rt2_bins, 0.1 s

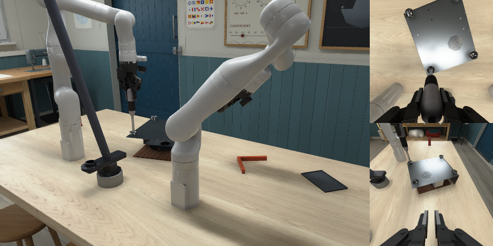R 376 -286 262, 0 71 -71, 100 0 0, 12. L 225 92 302, 0 1 -100, 0 -100 -1, 31. Camera -679 -907 599, 75 58 -31, 61 -79 -2

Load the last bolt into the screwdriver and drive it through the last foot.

0 128 128 128 128 128 128 219 128 129 127 128 128 128 191
